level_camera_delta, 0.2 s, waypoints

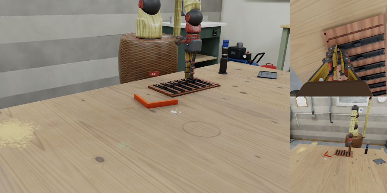R 233 352 1408, 0 100 0, 40 0 -92, 7. Base. Camera 389, 0 32 95, 100 -2 0

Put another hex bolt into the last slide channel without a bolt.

R500501501500500500501 B500500500
